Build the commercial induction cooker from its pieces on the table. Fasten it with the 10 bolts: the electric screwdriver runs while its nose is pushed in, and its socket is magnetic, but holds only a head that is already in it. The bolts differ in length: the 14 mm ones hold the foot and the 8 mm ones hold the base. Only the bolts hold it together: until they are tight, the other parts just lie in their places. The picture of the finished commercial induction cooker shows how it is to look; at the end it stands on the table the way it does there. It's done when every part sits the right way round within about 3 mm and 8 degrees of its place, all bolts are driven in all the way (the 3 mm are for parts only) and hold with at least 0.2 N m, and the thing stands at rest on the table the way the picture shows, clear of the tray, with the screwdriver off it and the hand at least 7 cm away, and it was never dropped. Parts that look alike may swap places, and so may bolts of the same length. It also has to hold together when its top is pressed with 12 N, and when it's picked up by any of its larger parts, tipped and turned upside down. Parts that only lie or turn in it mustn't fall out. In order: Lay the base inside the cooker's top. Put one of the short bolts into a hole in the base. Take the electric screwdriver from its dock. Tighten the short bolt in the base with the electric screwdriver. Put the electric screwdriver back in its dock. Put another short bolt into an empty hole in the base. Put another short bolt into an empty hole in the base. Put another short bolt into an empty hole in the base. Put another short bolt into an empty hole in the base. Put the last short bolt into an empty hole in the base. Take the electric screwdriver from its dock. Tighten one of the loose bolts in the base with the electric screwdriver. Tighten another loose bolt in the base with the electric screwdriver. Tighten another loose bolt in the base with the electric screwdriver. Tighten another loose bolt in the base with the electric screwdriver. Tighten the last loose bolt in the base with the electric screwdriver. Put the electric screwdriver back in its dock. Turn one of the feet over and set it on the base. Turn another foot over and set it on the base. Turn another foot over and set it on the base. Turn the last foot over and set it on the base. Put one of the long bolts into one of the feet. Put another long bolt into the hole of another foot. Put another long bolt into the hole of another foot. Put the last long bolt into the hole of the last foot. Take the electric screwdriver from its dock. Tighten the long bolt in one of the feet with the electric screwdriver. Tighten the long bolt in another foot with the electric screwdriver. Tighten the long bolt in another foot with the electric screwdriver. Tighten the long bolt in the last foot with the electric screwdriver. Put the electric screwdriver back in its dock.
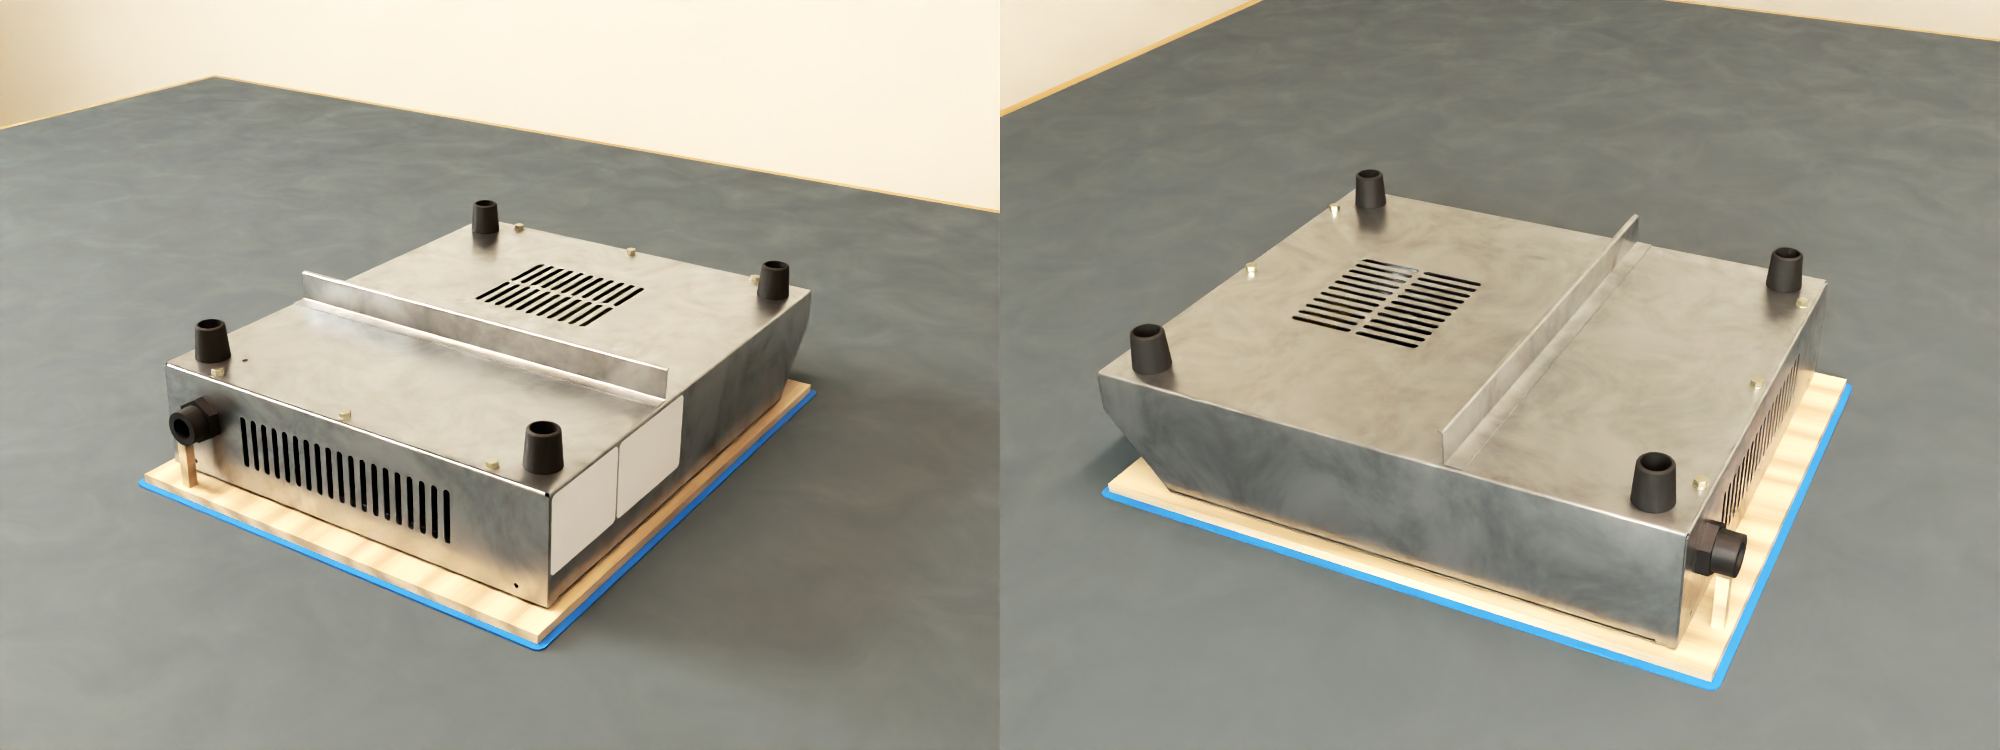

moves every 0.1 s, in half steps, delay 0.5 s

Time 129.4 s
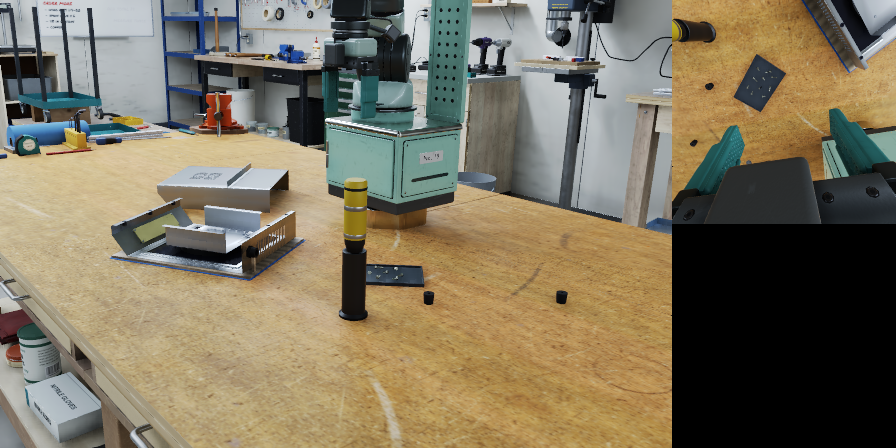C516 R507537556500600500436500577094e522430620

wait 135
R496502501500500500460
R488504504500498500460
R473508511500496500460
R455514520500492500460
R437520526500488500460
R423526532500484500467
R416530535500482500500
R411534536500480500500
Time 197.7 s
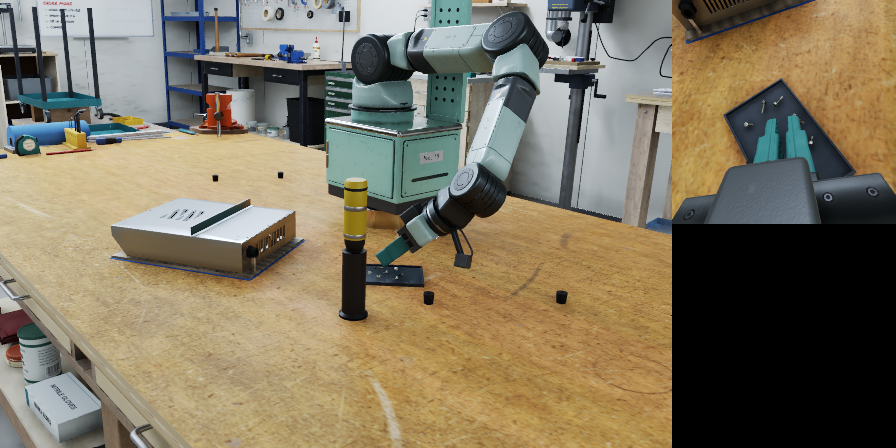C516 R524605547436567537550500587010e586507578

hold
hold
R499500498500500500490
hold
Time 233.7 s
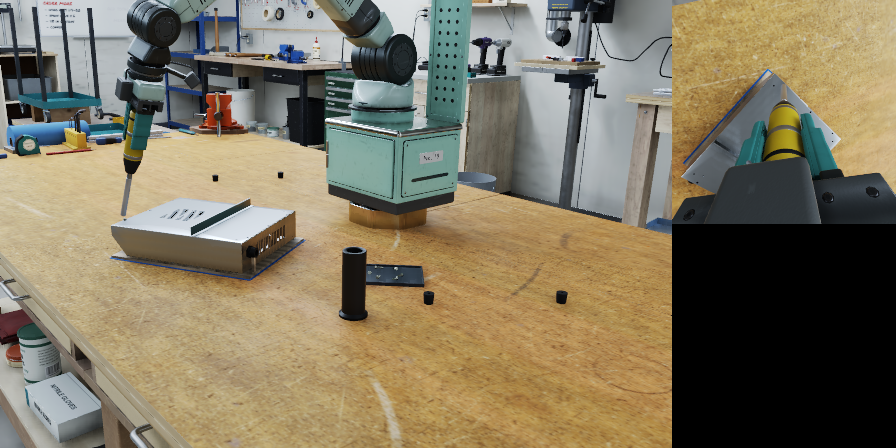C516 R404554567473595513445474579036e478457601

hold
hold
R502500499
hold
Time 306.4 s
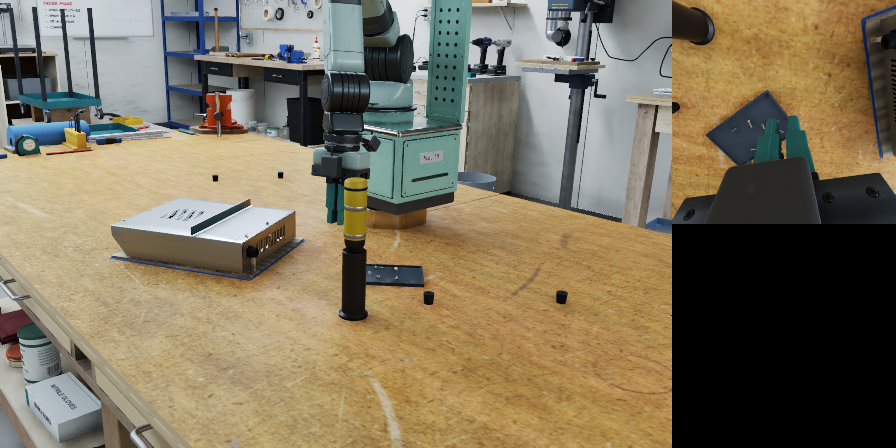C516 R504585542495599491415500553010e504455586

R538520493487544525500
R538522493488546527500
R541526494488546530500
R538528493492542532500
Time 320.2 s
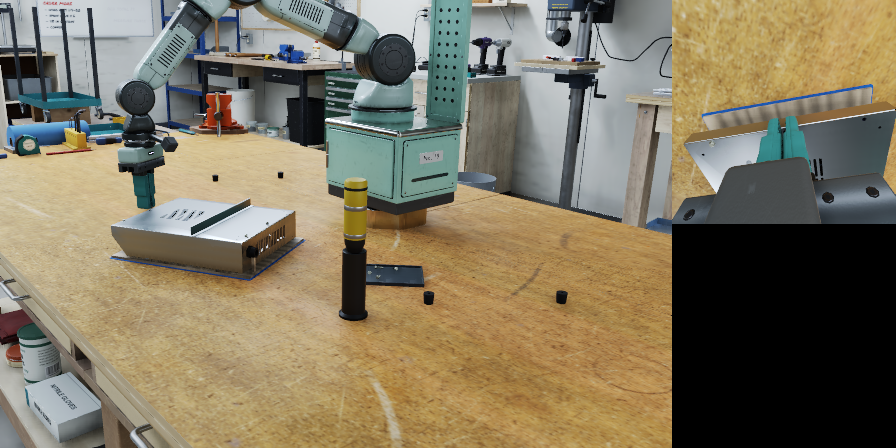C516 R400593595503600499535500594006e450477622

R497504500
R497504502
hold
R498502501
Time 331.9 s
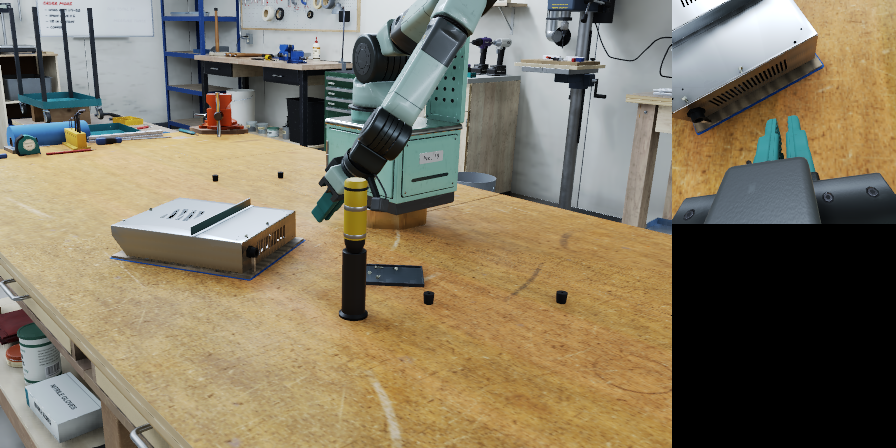C516 R497588564450576542565500576010e564480573

R552538482503512500500
R530532489
R516524498499504498500
R507514499
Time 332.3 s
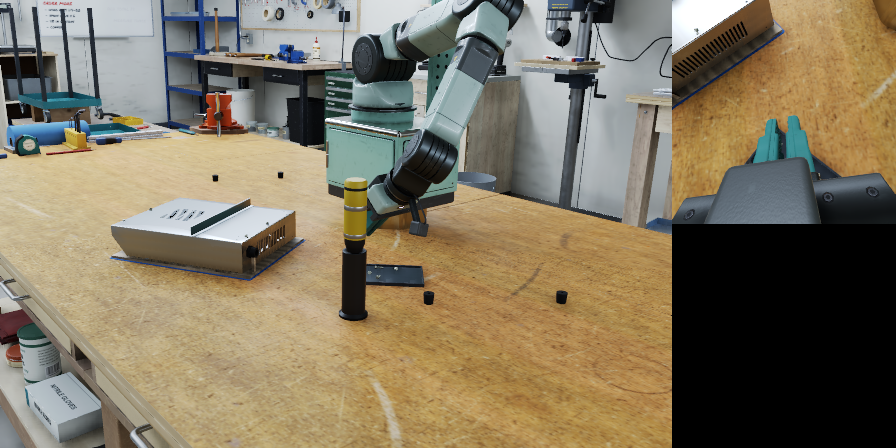C516 R517594557455572552576500565010e571490572

R502506499
hold
hold
hold
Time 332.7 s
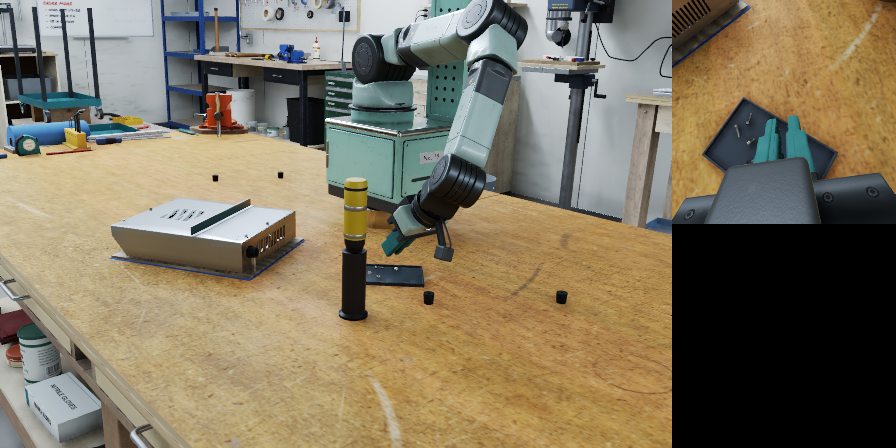C516 R528602554459571557581500559010e573499571

hold
hold
hold
hold
hold
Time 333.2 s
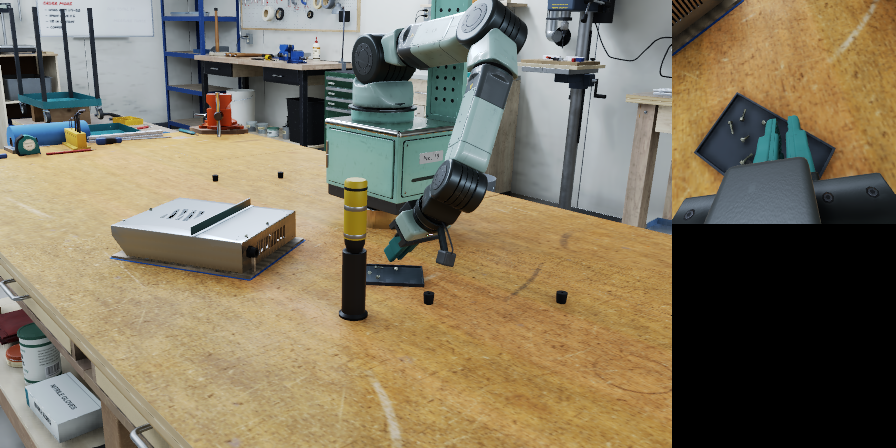C516 R529603553460572557582500558010e573500570

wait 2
R500502500
R500506500
R502512499
R502516499
R500518500
R500514500
R500510500
R500506500
R500504500
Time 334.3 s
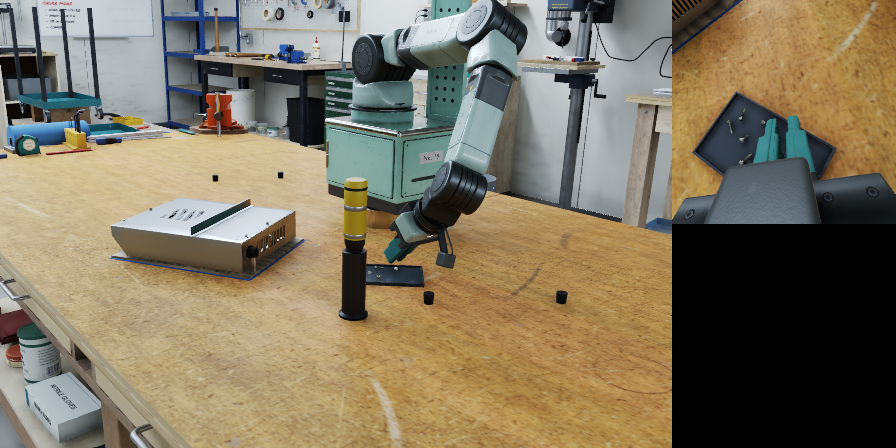C516 R529605553460572557582500558010e573501570

hold
hold
hold
hold
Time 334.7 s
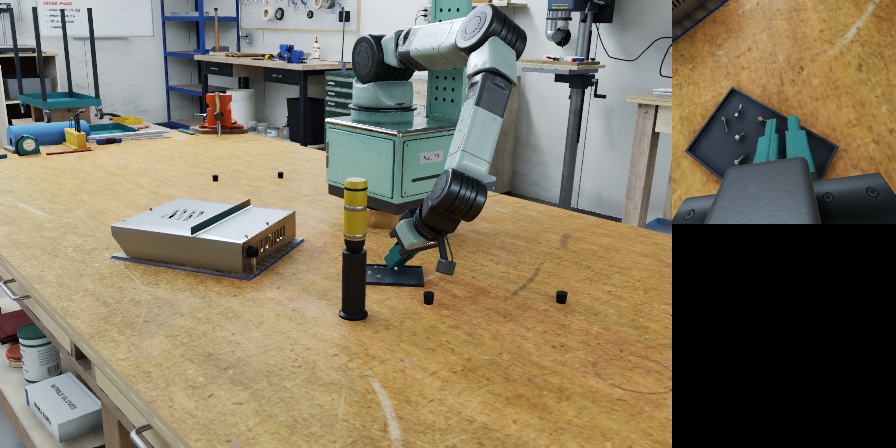C516 R530608553460572557582500558010e572503570

hold
hold
R500500500500500500490
hold
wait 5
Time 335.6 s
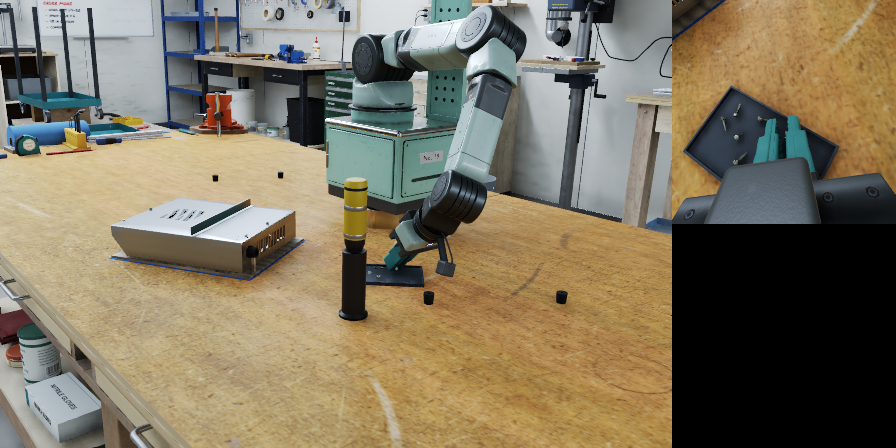C516 R530608553460572557582500558010e572504570

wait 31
R500498500
R500492500
R500484500
R498466501
R492452503496506498500
R485444510485518491500
R475448520475528484500
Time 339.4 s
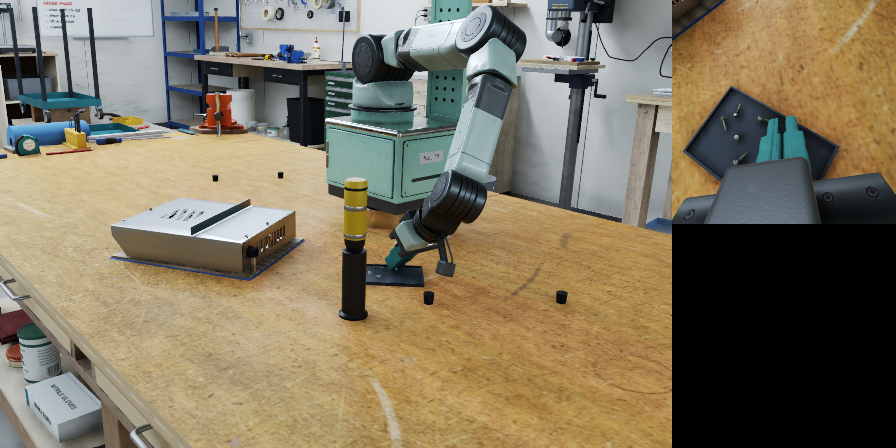C516 R530608553460572557582500558006e572504570

R470456523466536483500
R470468523466538486500
R470472523465540487500
R470476523466542489500
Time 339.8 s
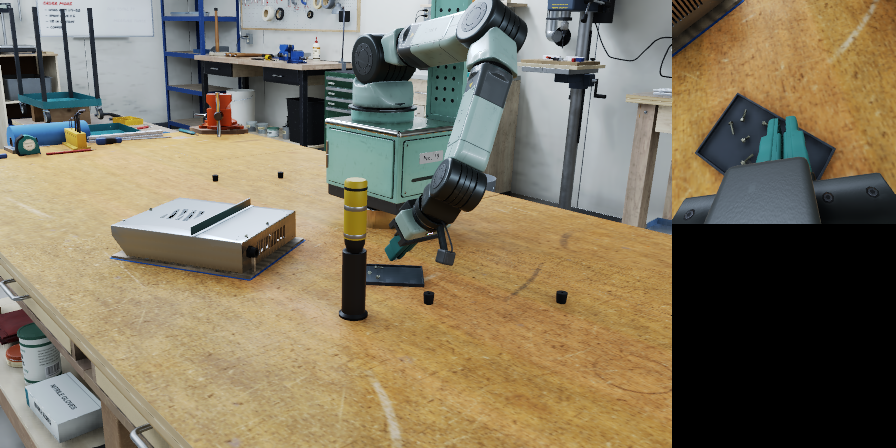C516 R529602554461573556582500557006e572498571

R467480523467544493500
R467484523468544497500
R466486524469544499500
R464486526470546501500
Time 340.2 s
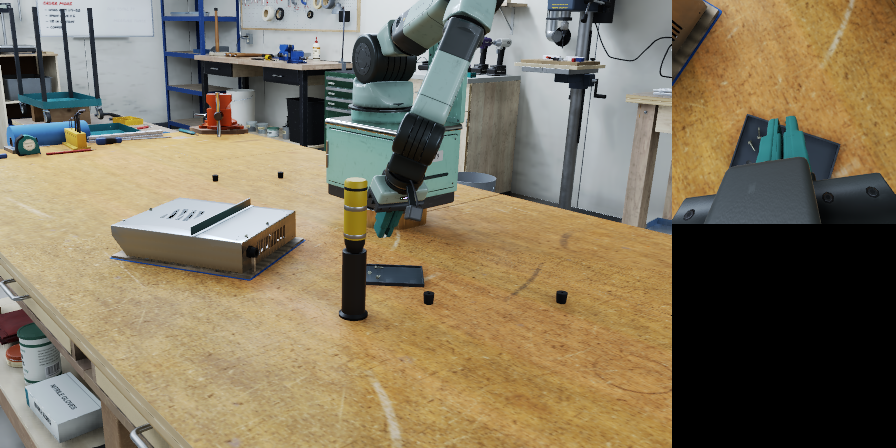C516 R523593558482587546593500536006e563478573

R466488524472546504500
R466490524474548505500
R466492524478548507500
R463494527481548508500
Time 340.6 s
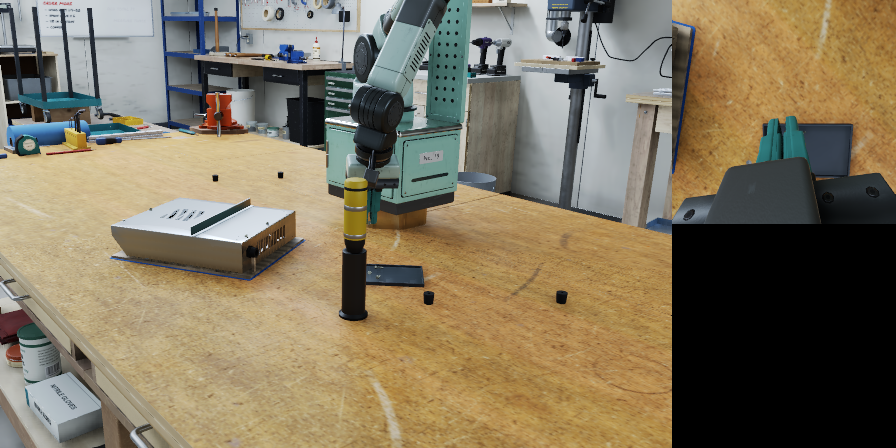C516 R517588563498597526600500506006e550463578

R467496523485544507500
R472496519489538506500
R476498521494532505500e394488537
R478498517497528505500e385494541
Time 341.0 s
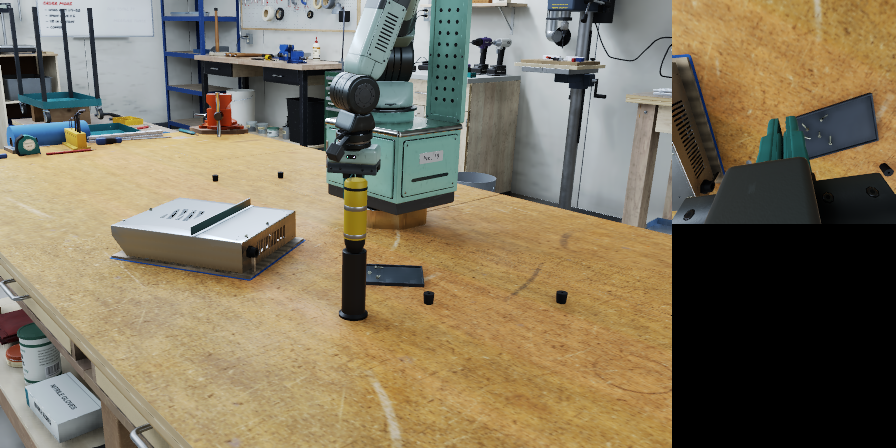C516 R510586568502600505596500472006e536453583

R480498513495526504500
R481500512497526502500
R475502517496536501500
R468502525497546502500
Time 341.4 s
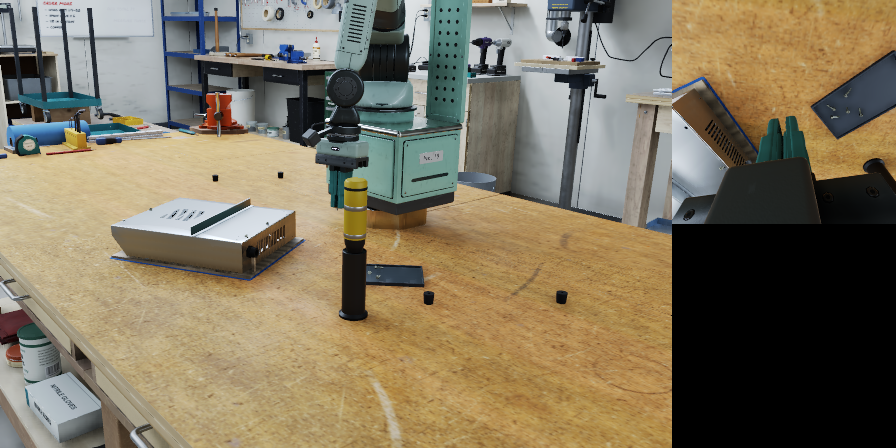C516 R503585573496600494582500443006e519447590

R462504530498552501500
R461506531502556499500
R459506529503554495500
R461506528504552492500
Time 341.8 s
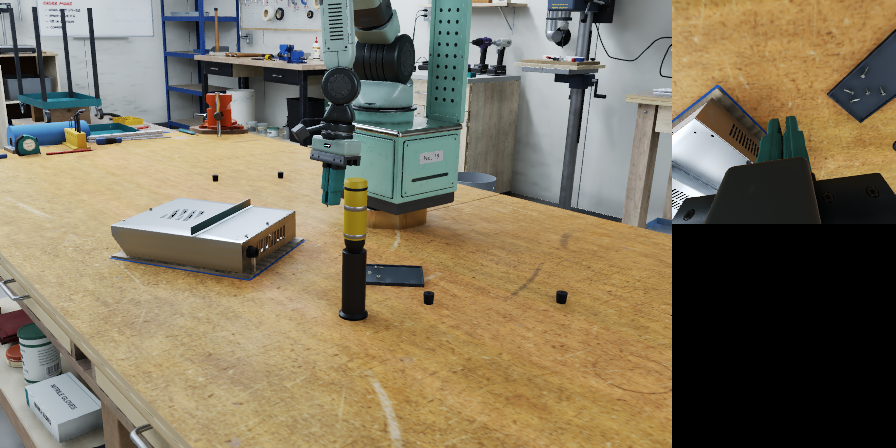C516 R499585576492599492570500428006e500446597

R461510525501548489500
R466512524501544489500
R469516522501536489500
R475518517500528490500
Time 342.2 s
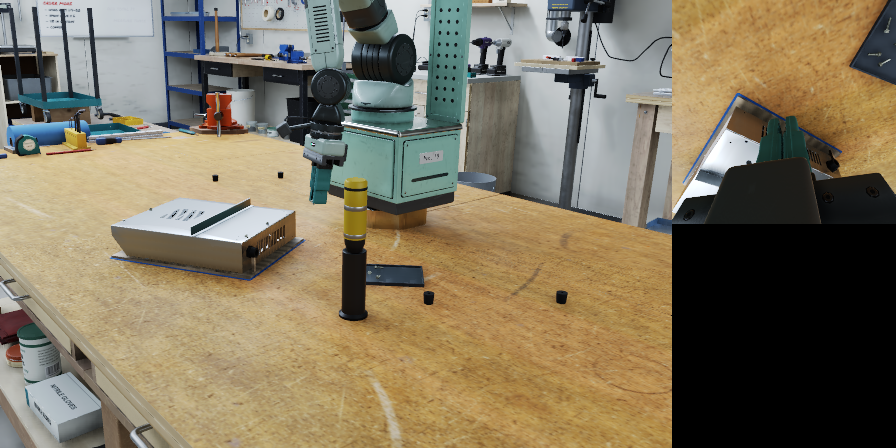C516 R491585582489599495539500408006e492447601

R485518510499516493500e472516507
R492514506499508496500
R497510505
hold
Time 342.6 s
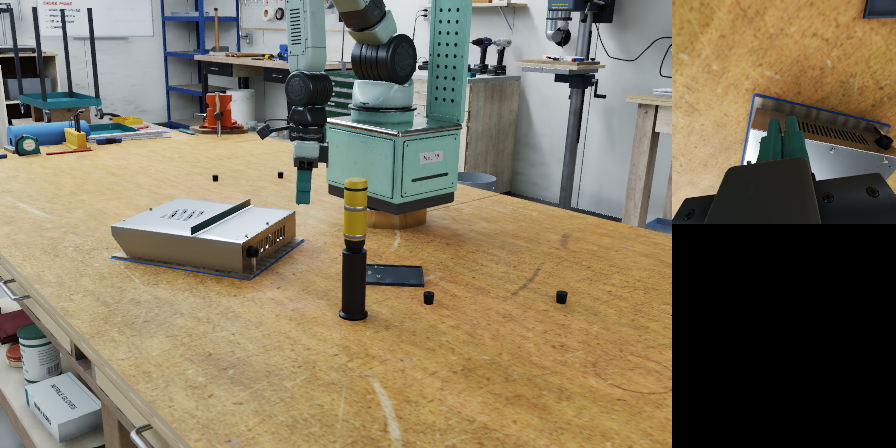C516 R483587587495600500505500400006e487449603

hold
hold
hold
hold
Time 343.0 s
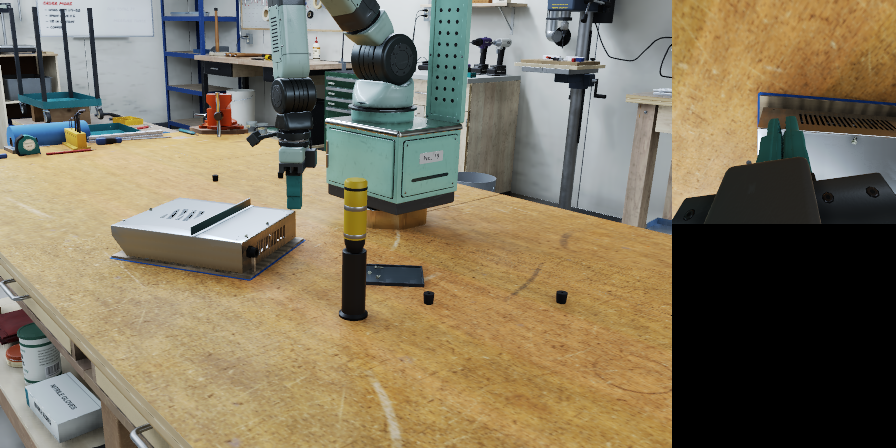C516 R480591590501600500491500400006e480452606

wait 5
R497500500
R493502501
R490504500
R490506500
R493508501
R496506501
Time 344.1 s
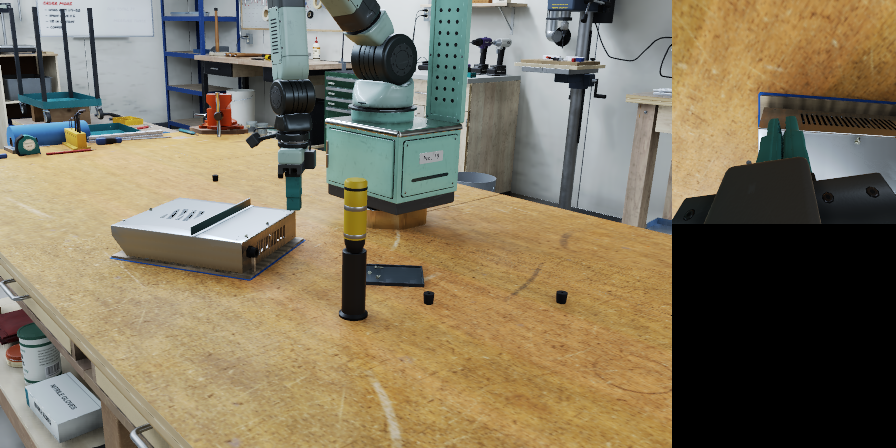C516 R480591590501600500491500400006e480452605

R500504500
R500504500
R502504499
R502504499
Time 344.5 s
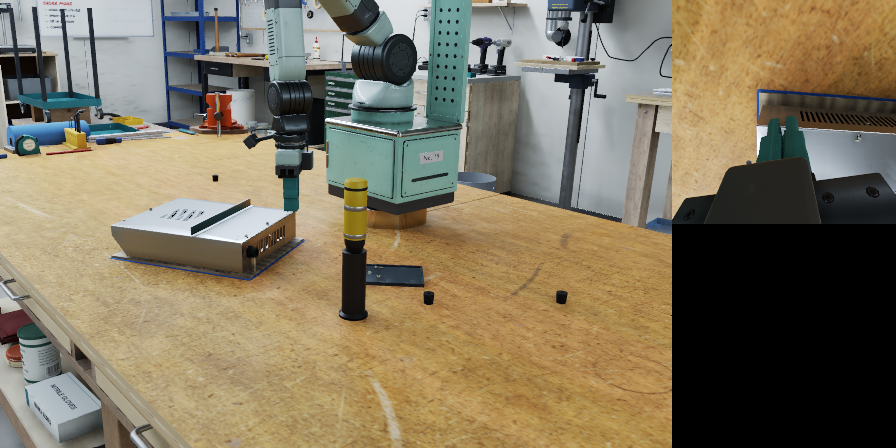C516 R478592590501600500491500400006e478453606

hold
R500502500
R500504500
hold
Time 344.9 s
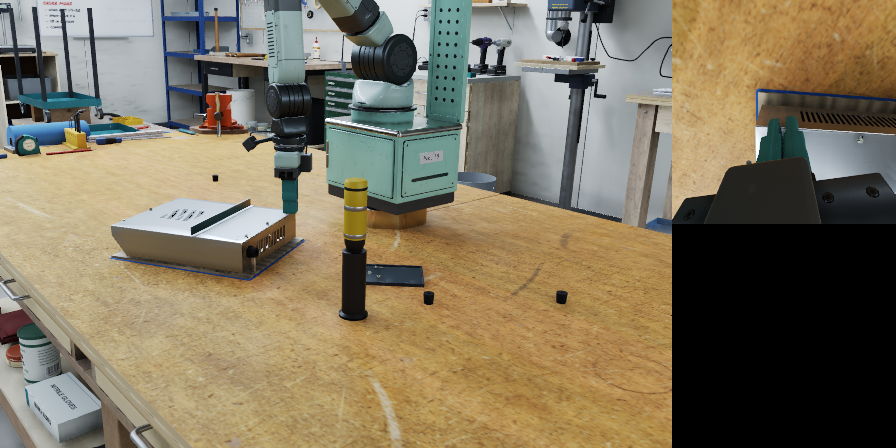C516 R478593590501600500491500400006e479454604

R500500500
hold
hold
hold
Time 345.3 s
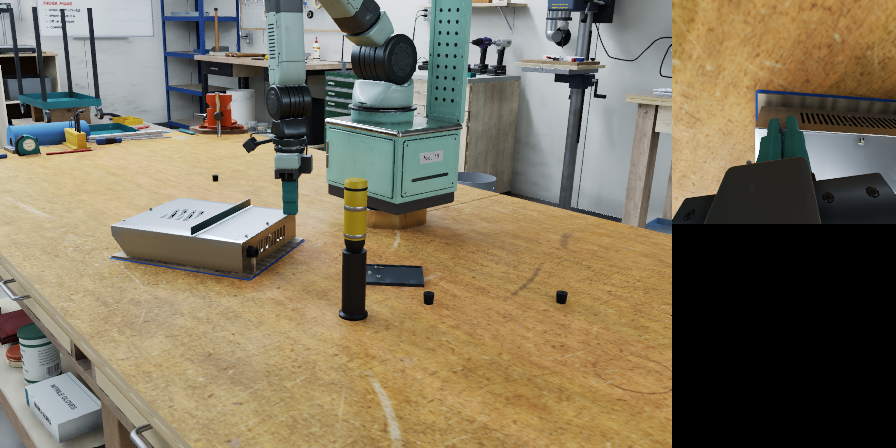C516 R478594590501600500491500400006e480454602

hold
hold
hold
hold
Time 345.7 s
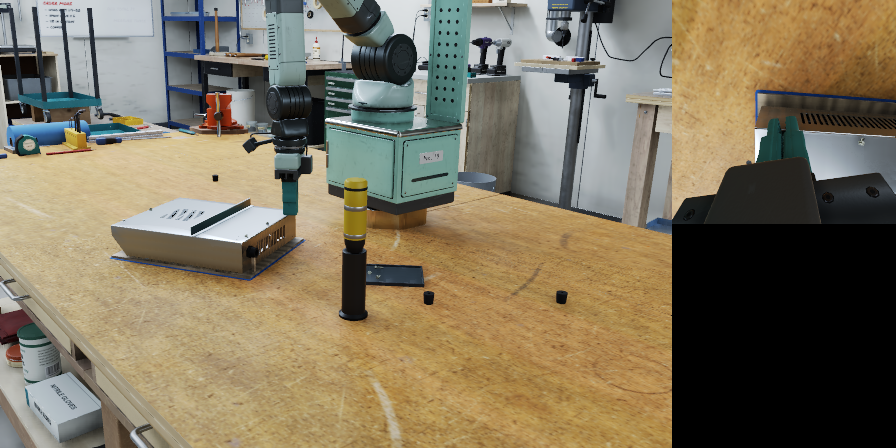C516 R478594590501600500491500400006e480455602

R500500500500500500514
R500500500500500500506
hold
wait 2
R500496500
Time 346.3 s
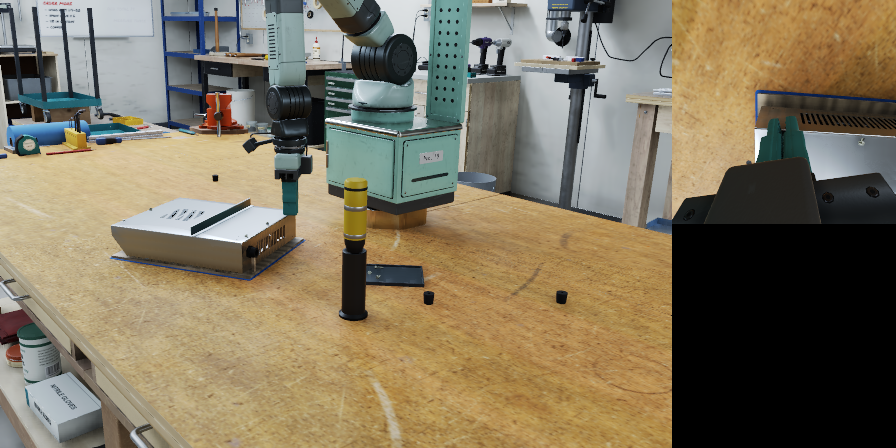C516 R478594590501600500491500400006e480455602

R501492502
R500488500
R500484500
R499488498
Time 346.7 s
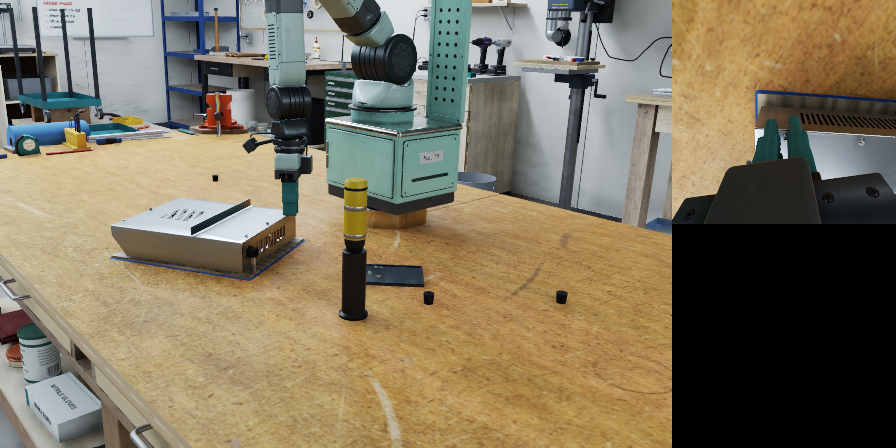C516 R478594590501600500491500400012e480455602

hold
hold
hold
hold
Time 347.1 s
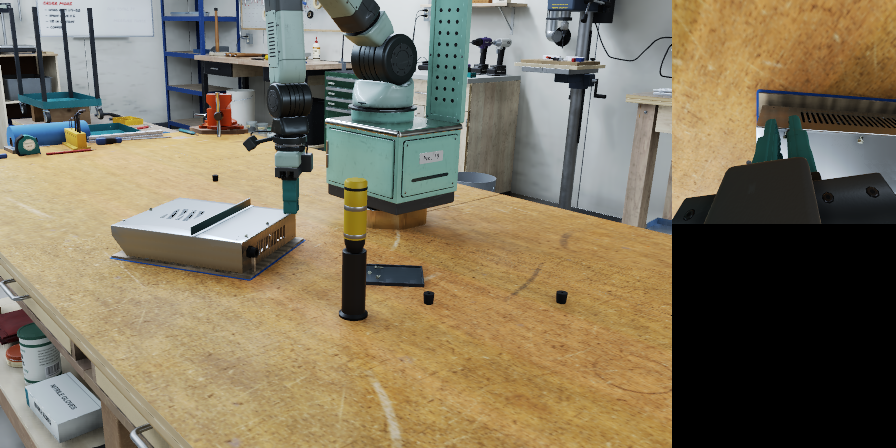C516 R478593590501600500491500400012e479454604

hold
hold
hold
hold
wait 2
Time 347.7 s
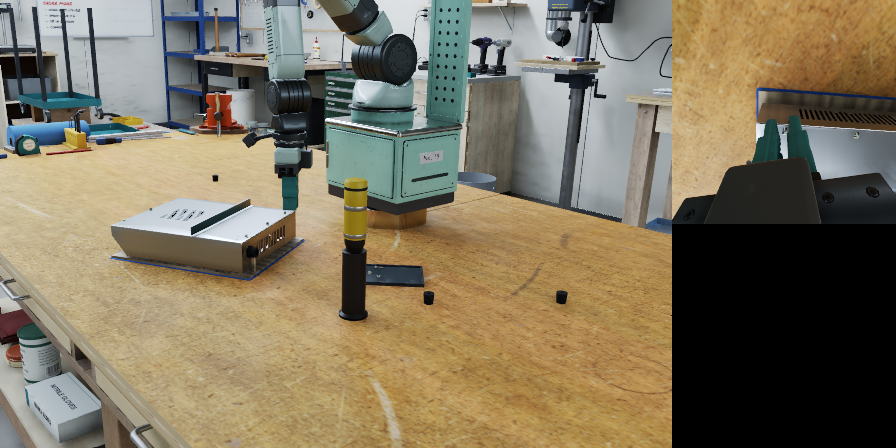C516 R478591590501600500491500400012e477453607

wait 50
R500500500500500500503
R502494499
R502484499
R511470489500492500495
R523458474500482500500
R539460459500470500500
R552472449500458500500
R560488440500450500500
R560502440500450500500
R561510442500448500500
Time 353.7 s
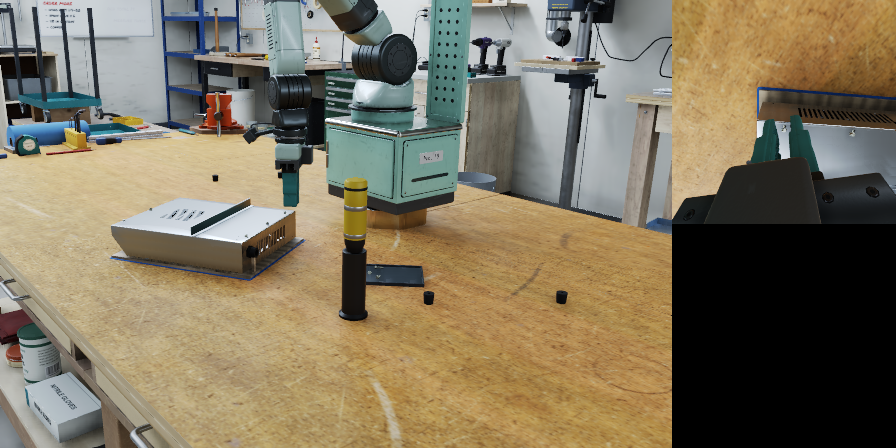C516 R479588589501600500493500400015e477451611

R561516442500448500500
R558522444500450500500
R558526442499450498500
R557530440499450498500
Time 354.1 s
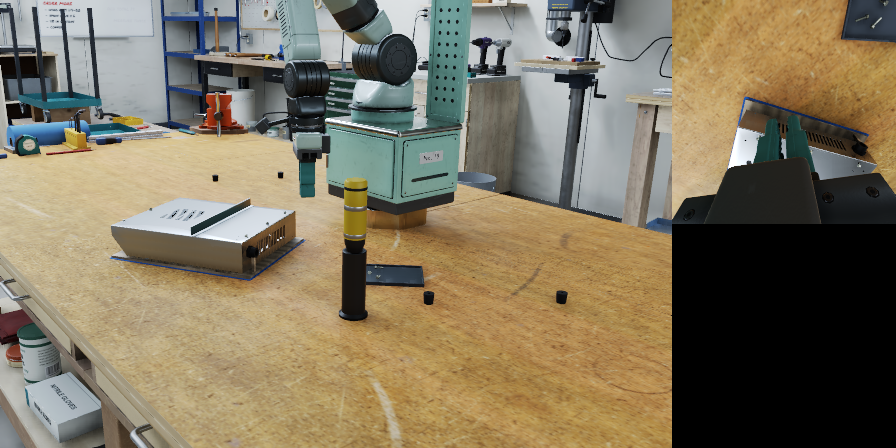C516 R488582579500600500520500402010e479449612

R556534441500450500500
R553542444498454501500
R551550448498460501500e513562439
R542556457500466500500
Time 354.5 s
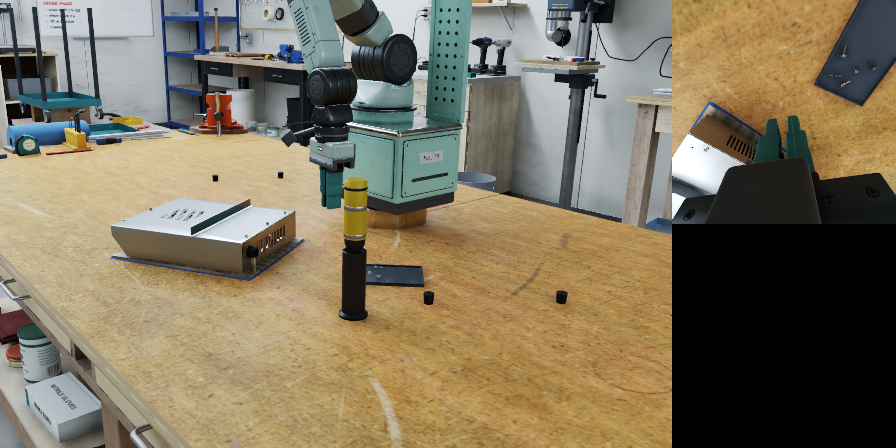C516 R501585567500600501554501416010e481455601

R529554472500478500500
R518548484499488498500
R508534491
R502520496
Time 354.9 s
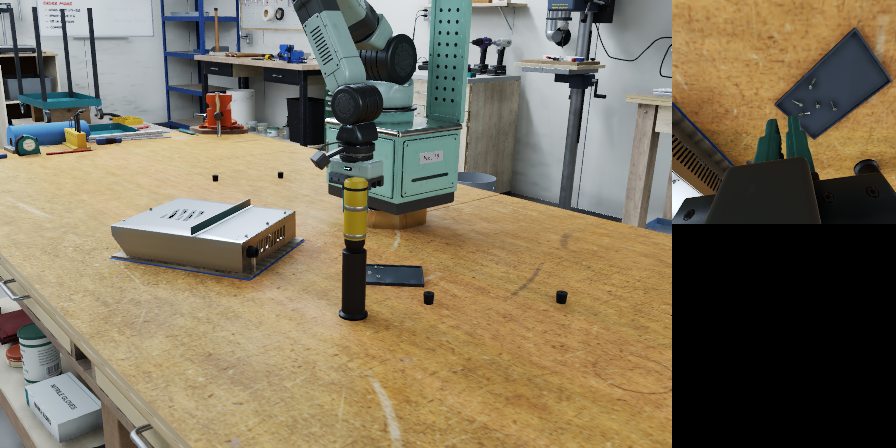C516 R514593554500600500583500444010e484469585

R500506500498500501500
hold
hold
R500500500
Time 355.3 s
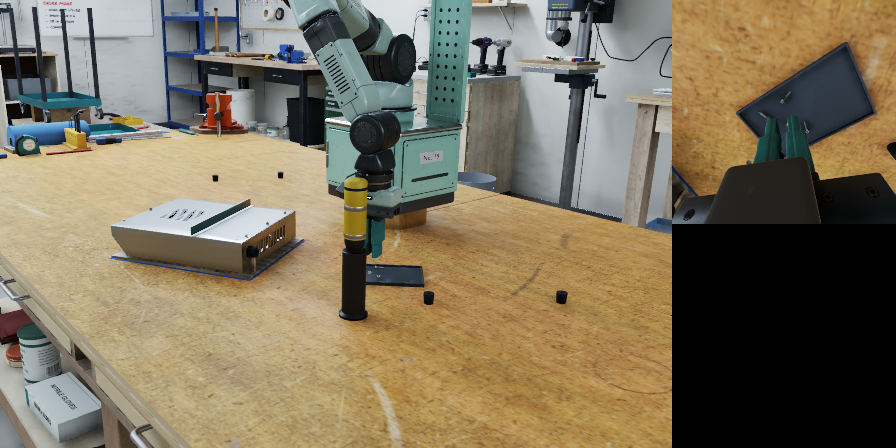C516 R519603548500600501590500456010e485477579

hold
hold
hold
hold
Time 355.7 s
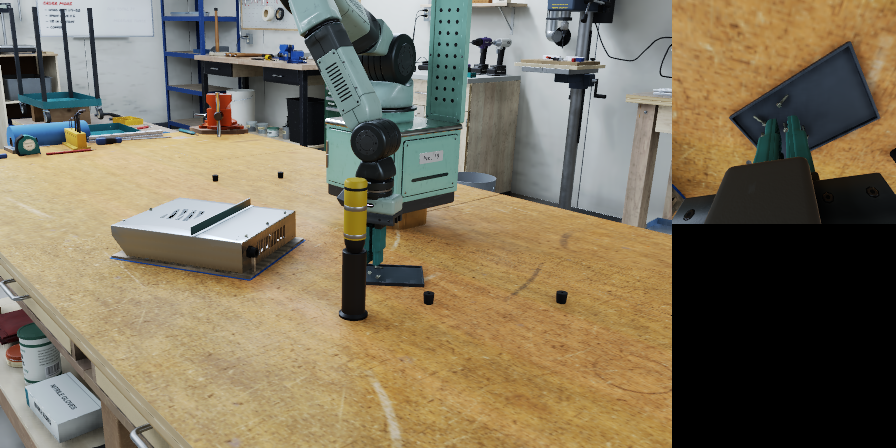C516 R520606548500600500590500456010e486478577

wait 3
R499506498
R499514498
R500518497
R500518497
R499516498
R498512501
hold
R500502500
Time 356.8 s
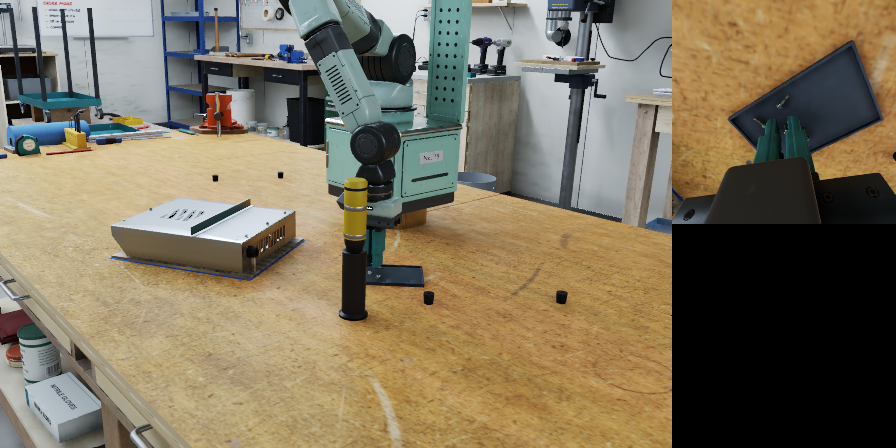C516 R519607548500600500590500456010e486480577

R500502500
hold
hold
hold
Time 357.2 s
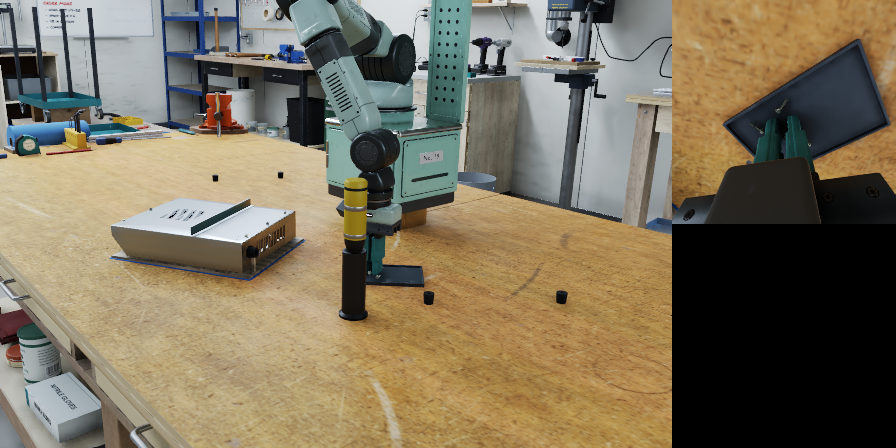C516 R519610548500600500590500456010e487482575

hold
hold
R500500500500500500490
hold
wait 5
